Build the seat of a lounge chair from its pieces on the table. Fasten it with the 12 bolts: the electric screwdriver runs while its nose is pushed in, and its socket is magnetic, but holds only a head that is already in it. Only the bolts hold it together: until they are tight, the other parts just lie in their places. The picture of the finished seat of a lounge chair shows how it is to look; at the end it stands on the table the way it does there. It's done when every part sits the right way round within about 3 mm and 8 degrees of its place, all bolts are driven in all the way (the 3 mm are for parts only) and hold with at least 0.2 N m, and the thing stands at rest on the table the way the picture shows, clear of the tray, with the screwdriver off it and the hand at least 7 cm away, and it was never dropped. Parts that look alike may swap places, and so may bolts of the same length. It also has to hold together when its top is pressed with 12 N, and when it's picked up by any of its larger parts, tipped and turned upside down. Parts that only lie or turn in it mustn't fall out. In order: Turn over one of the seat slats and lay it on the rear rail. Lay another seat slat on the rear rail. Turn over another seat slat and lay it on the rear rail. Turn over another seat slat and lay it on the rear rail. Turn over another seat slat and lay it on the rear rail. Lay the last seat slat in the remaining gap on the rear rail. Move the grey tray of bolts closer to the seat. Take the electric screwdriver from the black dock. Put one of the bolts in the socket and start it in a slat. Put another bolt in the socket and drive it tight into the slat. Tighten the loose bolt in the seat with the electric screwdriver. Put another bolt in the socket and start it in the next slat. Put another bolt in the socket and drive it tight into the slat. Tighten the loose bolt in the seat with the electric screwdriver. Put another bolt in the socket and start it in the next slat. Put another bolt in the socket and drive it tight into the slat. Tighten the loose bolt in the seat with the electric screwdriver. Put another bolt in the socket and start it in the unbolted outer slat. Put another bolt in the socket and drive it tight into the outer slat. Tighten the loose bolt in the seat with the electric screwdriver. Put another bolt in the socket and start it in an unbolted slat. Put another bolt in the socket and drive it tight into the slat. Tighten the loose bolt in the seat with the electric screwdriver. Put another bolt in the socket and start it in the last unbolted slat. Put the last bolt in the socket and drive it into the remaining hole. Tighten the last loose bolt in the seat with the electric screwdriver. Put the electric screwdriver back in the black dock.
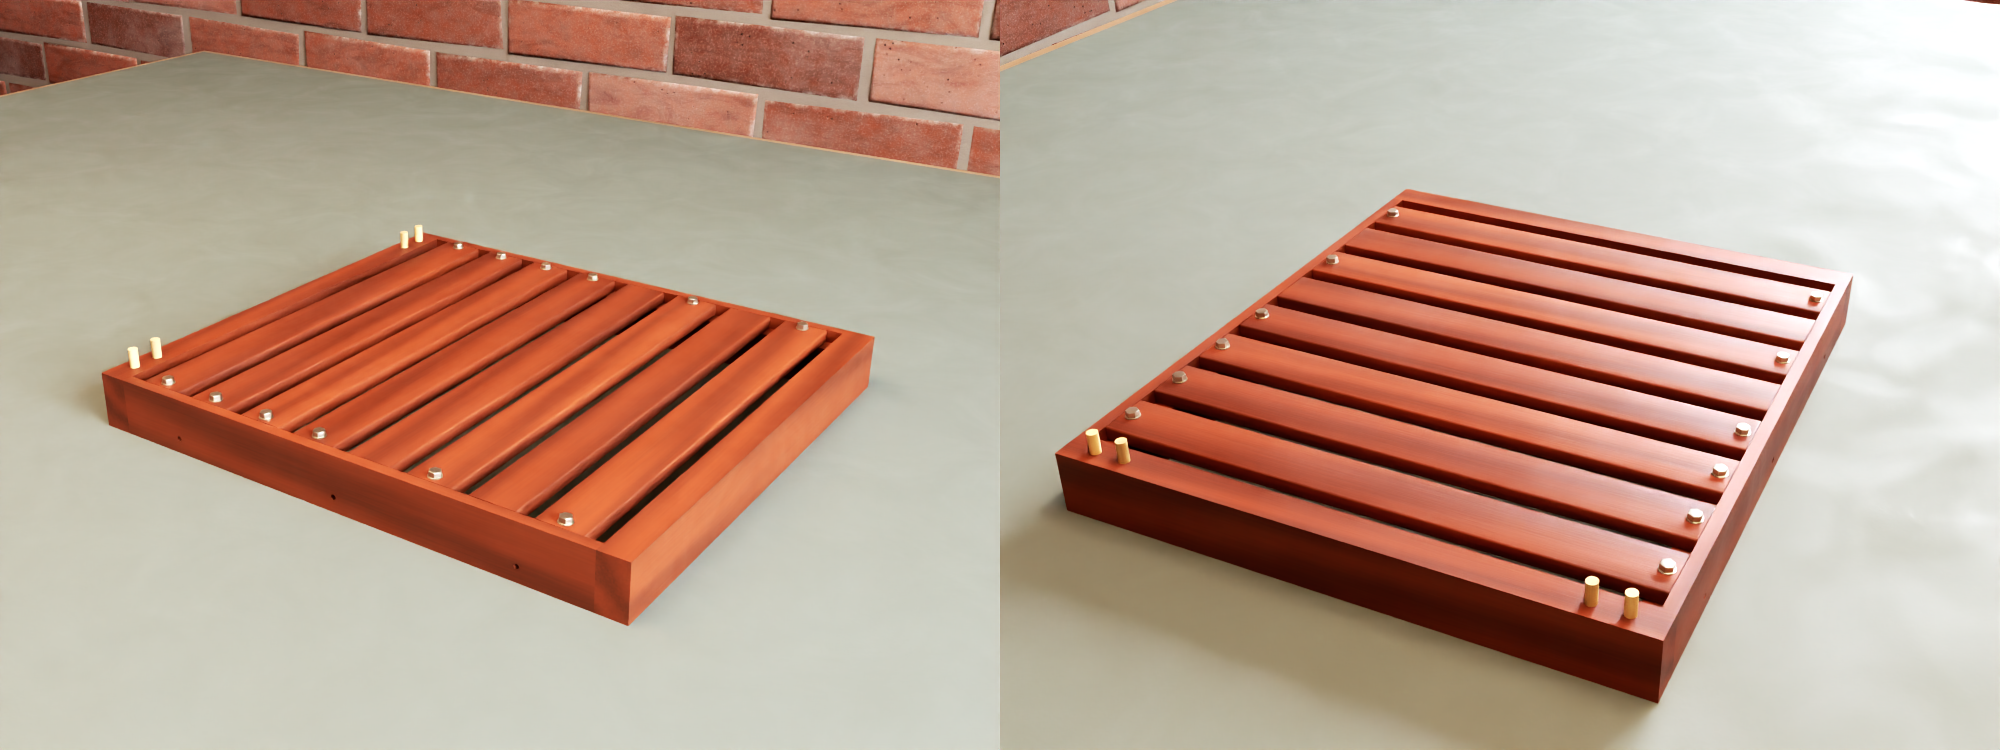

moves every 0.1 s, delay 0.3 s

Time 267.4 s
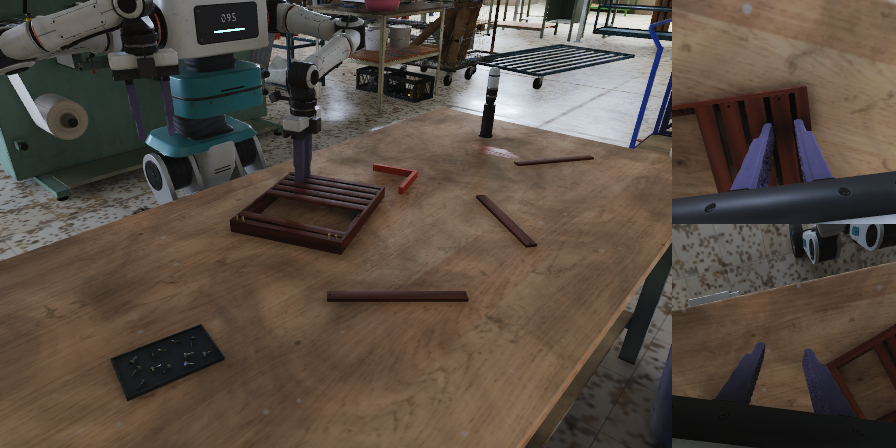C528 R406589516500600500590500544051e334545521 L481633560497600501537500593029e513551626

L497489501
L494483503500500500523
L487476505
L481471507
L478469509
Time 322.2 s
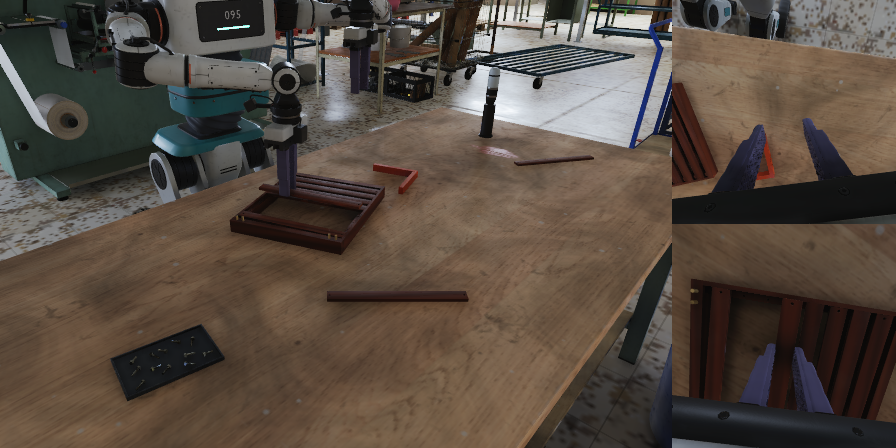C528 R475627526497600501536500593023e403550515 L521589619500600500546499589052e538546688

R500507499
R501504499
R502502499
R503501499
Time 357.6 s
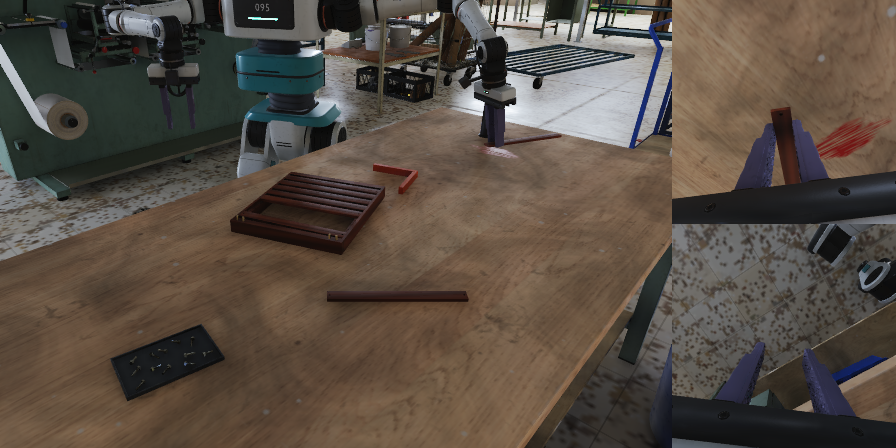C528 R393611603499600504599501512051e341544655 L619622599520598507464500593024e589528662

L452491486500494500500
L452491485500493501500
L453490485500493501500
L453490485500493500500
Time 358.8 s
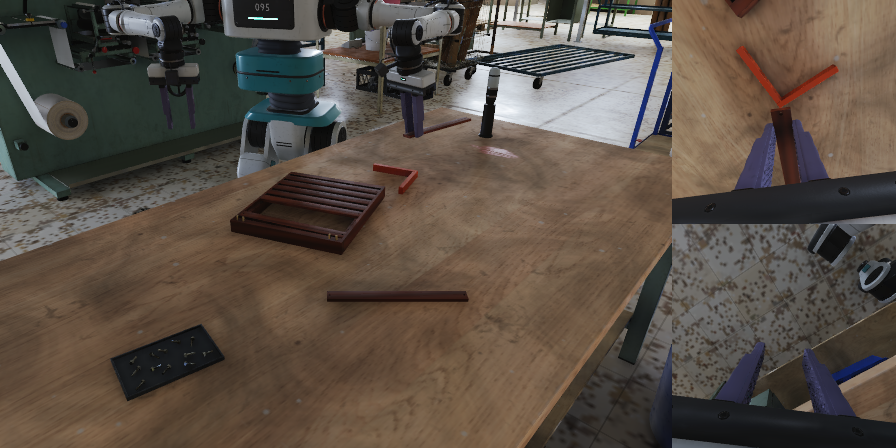C528 R393611603499600504599501512051e341544655 L557609580516598513437500578024e583542636

L452490485500493500500e472509466
L452489486500493500500e471499468
L452489486500494500500e470491470
L452490486499494500500e469485472
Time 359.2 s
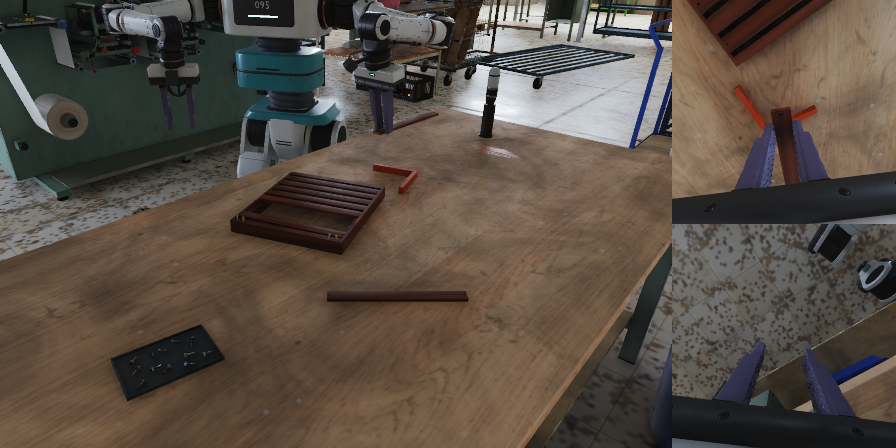C528 R393612603499600504599501512051e341543655 L533604573514598516429499570024e573548621

L452491486499493501500e468481474
L452490486500493501500e466478477
Re500500500 L455490486500494500500e464478480
L461492488499495500500
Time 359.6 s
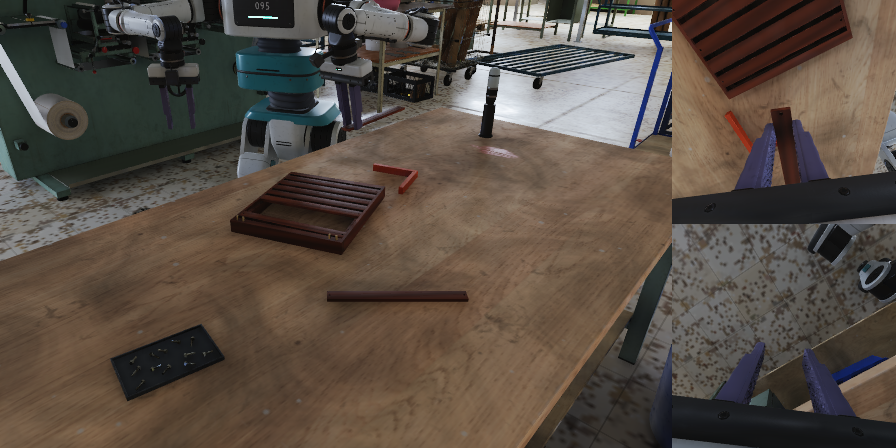C528 R393612603499600504599501512051e341544655 L512599566513598517422500562024e560545607

L469493491499496500500e474490489
L478494494500497501500
L487497497e489491497
L494500498
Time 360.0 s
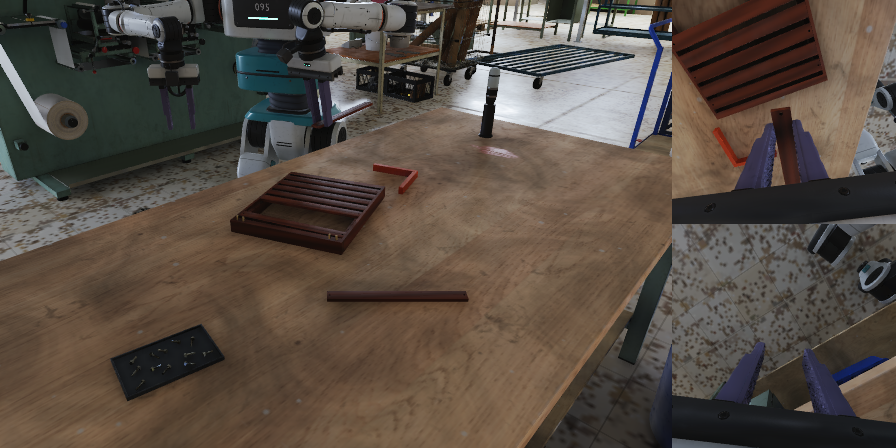C528 R393612603499600504599501512051e341544655 L493595561512598518417500555024e544537597

hold
hold
hold
hold
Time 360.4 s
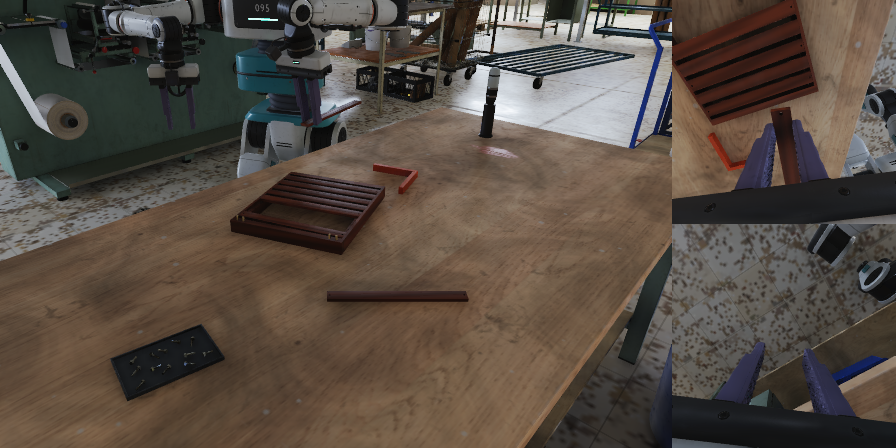C528 R393612603499600504599501512051e341545655 L488594559511598518415499553024e538534595

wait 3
L501500501500499500500 B500500503
R502500498500499500500 L504500501 B500500508
R506500496500498500500 L508500501500498500500 B500500515
R509500495500498500500 L512500502500498500500 B500500521
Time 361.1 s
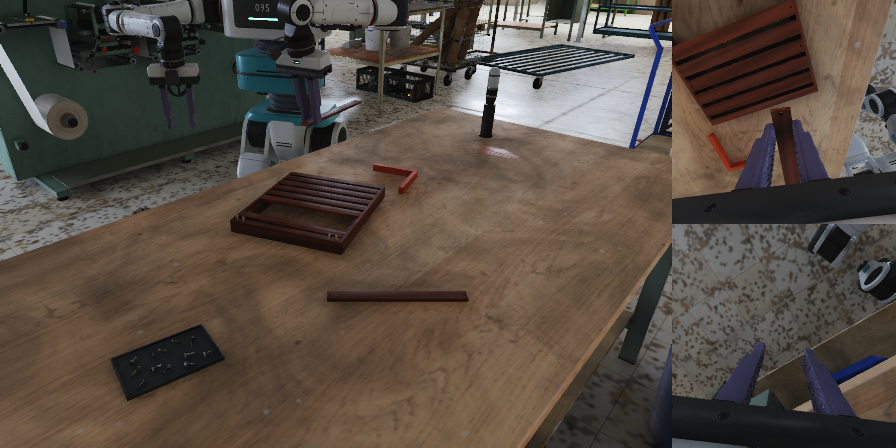C528 R393611603499600504599501512051e341544655 L488594559511598518415499553024e538533595

R509500494500498500500 L513500503500497500500 B500500527
R510500494500497500500 L513499504500497500500 B500500533
R510500495500497500500 L513499505500497500500 B500500539
R510500495500497500500 L513500505501497500500 B500500545
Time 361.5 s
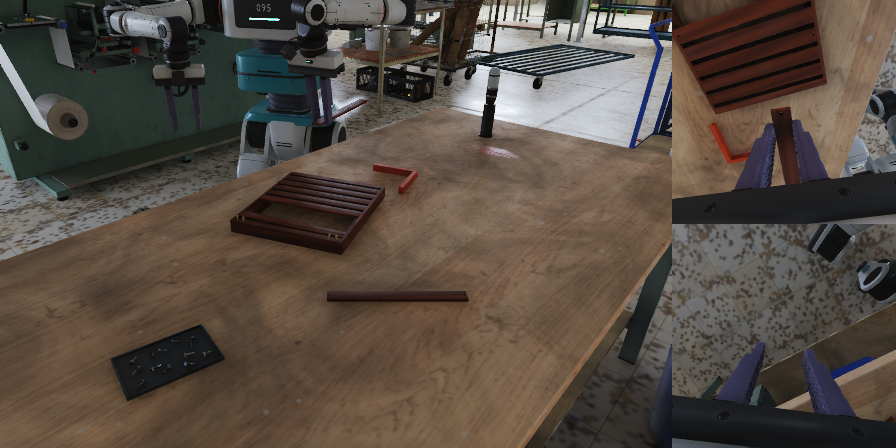C528 R399611599499600504598501518051e345544648 L497594561510598519412500548024e546534600

R510500495499497500500 L513500505501498500500 B500500550
R510500496 L512500505500498500500 B500500555
R509499497500498500500 L510500506500498500500 B500500560
R509499498500497500500 L509500506500498500500 B500500564
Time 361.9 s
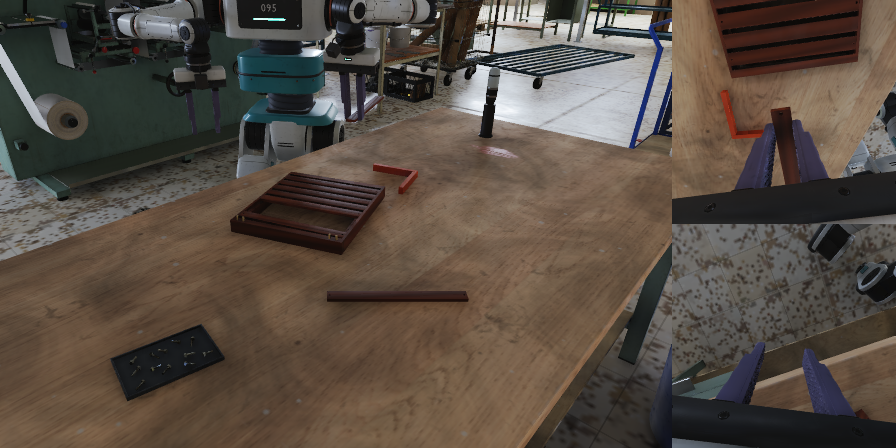C528 R416612591498600504594500533051e356544633 L519594569506598520405499533024e561534614

R508500498 L509500506501498500500 B500500568
R508500499500498500500 L508500506501498500500 B500500572
R508500500500498500500 L507500506500498500500 B500500575
R506500500 L506500506500498500500 B500500577
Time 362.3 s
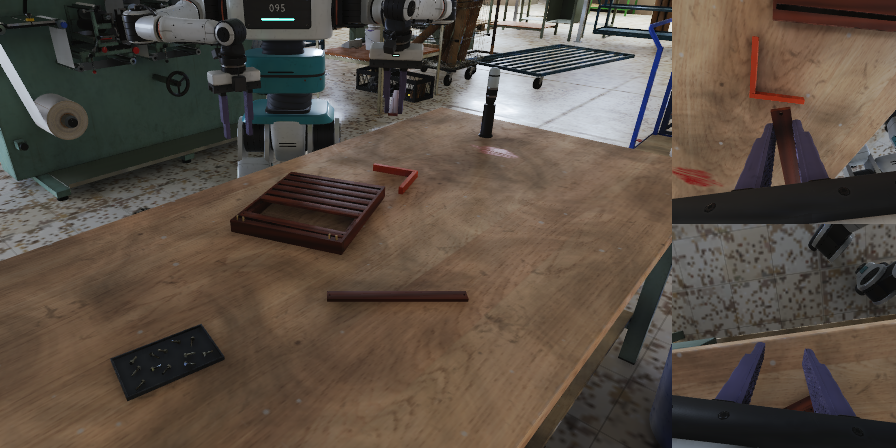C528 R437611584498600503586500550051e373544614 L542594582503598521401499515024e579534637

R505500500499499500500 L504499505 B500500580
R505500500 L503499504500499499500 B500500582
R504500501500499500500 L503500504500499499500 B500500583
R503500501500499500500 L502500504 B500500583
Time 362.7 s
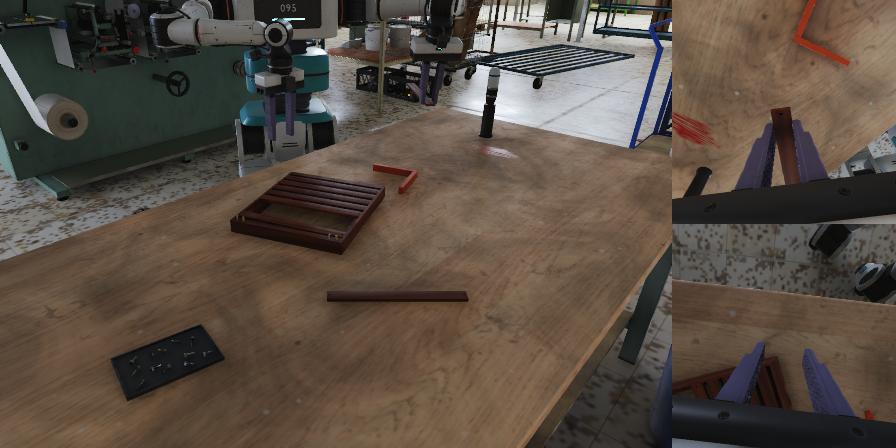C528 R470611583496600503569500572051e398544596 L572594610496598521401499486024e591535669

L501500503 B500500584
R501500500 B500500584
B500500584
B500500583
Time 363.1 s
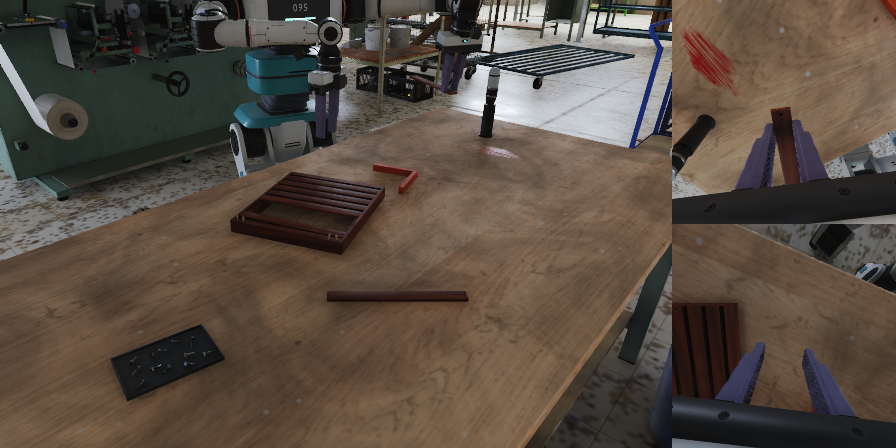C528 R501612590496600501547501588051e428544584 L591594643492598519408500461024e595535705

R499499500 L500500499 B500500581
R498499499 L500500497 B500500578
R497500498 L499500495 B500500576
R497500497500501499500 L499500495500501500500 B500500573
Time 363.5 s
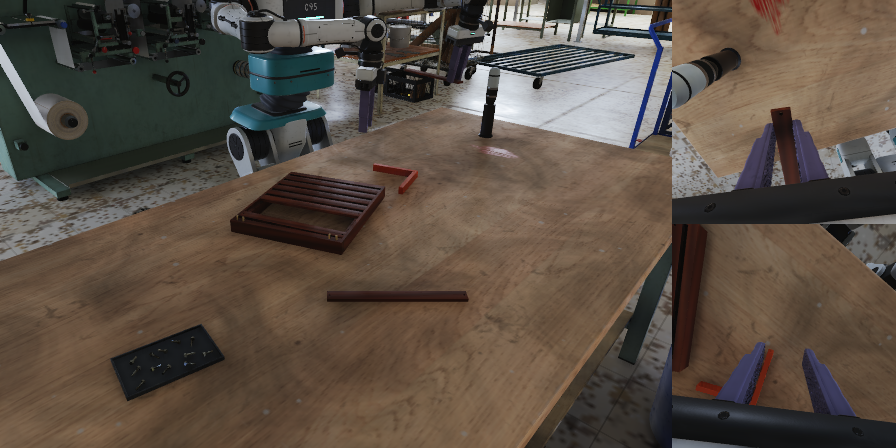C528 R528612604495600500523501597051e459544580 L601594679487598516421500439024e589535740

R497500496 L500500494 B500500570
R496500496500502500500 L500499493500502500500 B500500566
R495500495 L501499492 B500500562
R495500494500502500500 L502500492500502500500 B500500557
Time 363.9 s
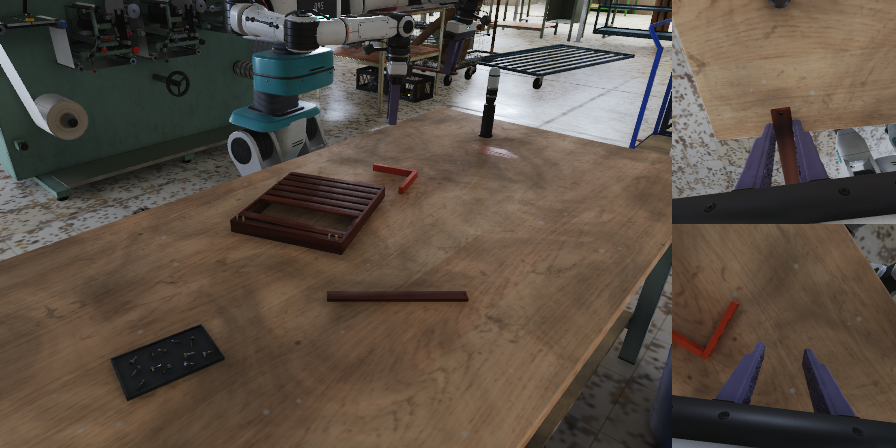C528 R547611622496600499500501600051e486544582 L603594711484598513437500422024e577535768

R496500493500502500500 L502500490500502501500 B500500552
R496500493500502500500 L502500489500502500500 B500500547
R495500492500502500500 L503500489500502500500 B500500542
R495500492500502500500 L503500489500502500500 B500500537
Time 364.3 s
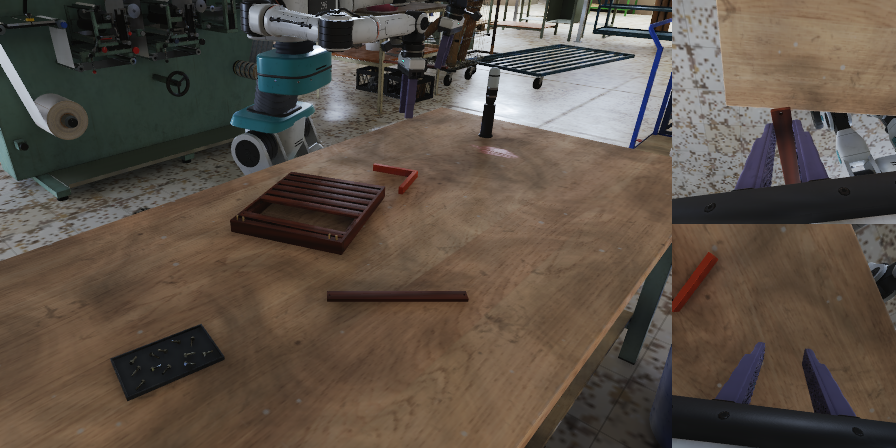C528 R559611637496600498484501599051e506544587 L599594735482598510451500413024e563535786

R495501491501503500500 L503499488500503500500 B500500530
R495501490501503500500 L504499487500503500500 B500500524
R495500489500503500500 L505500487501503500500 B500500518
R495500490500503500500 L505500487501503500500 B500500512
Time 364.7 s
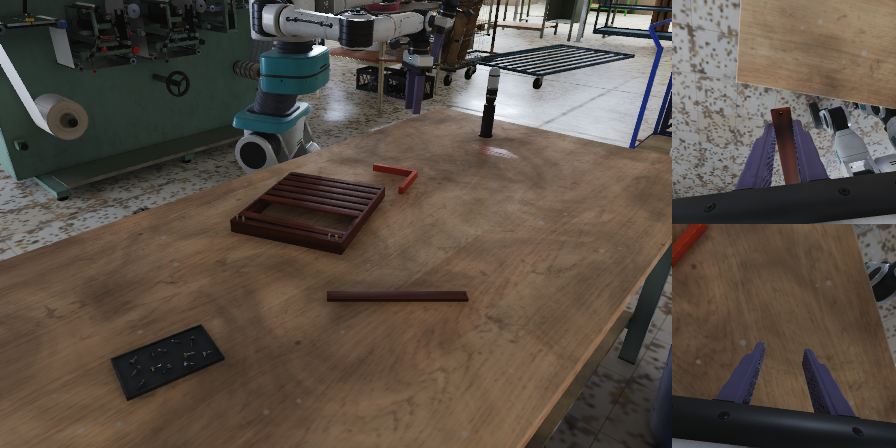C528 R565611647496600498474501597051e518544591 L594594748480598508460499408024e553535795

R495500490500503500500 L505500487500503500500
R495500490500502500500 L505500487
R495500491500502500500 L504500489500502500500
R497500495 L502500493
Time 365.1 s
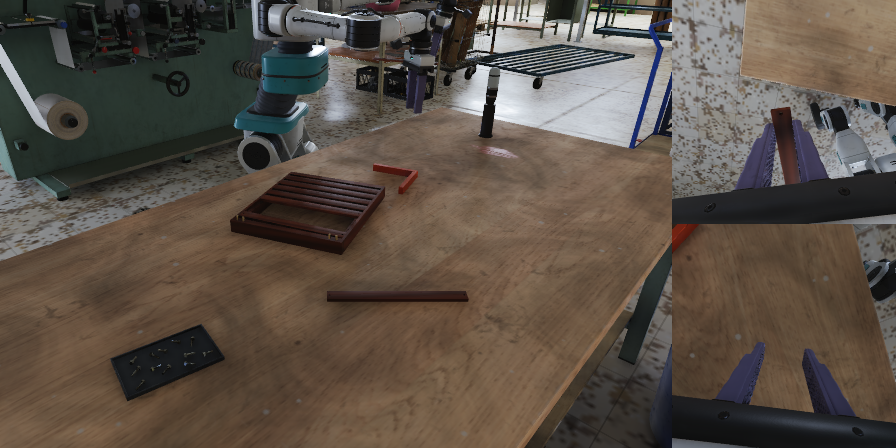C528 R566611649497600498473501596051e521545591 L594594751480598508461500408024e551534795

R499500498
hold
hold
L500500499
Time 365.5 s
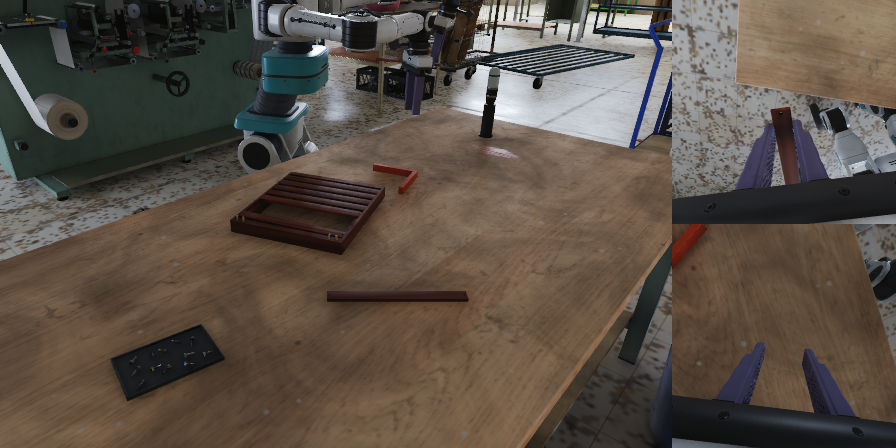C528 R564611646497600499476500597051e518545588 L595594746480598509458500409024e553534791

hold
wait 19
R500500500501501500494 L500499499499501500500
R501499501503503500500 L499497496497503500500
R501497502505505499500 L497493492494506501500
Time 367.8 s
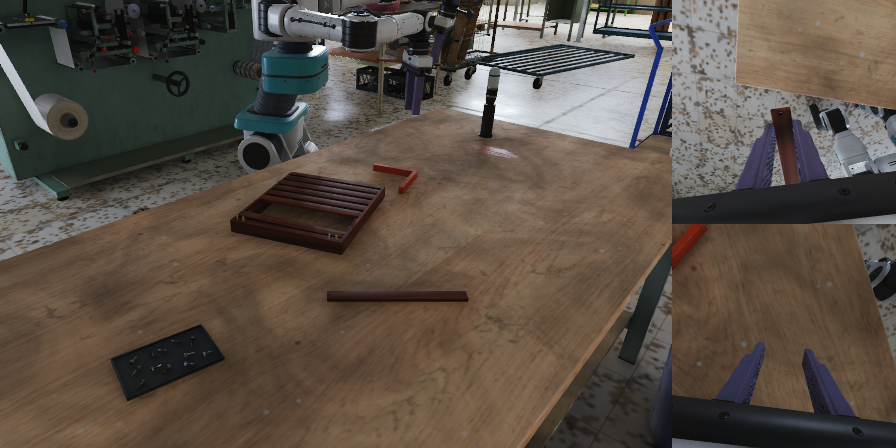C528 R564611646497600499476501597051e518545588 L595594746481598508458499409024e553534791

R502494503509509499504 L495489487490509501500
R504491505513513499500 L493484482485513500500
R505489506517516499500 L491479477481517500500
R505488507520518500500 L491477474478519499500
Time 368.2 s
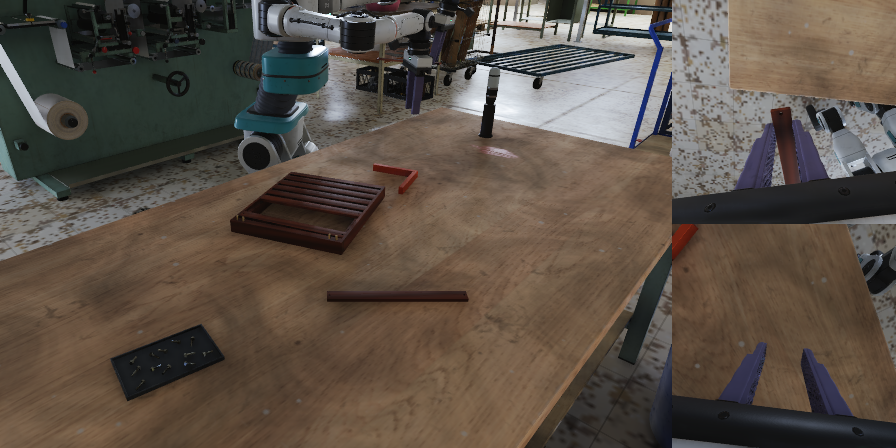C528 R564611646498600505481495598045e517545586 L594592743480598503452493412024e553534792

R505487507521519501500 L491478472477520497500
R506486508521519502500 L490479473476520496500
R506486508522518504500 L490481473476519494500
R506486507523517506500 L490484473476518492500
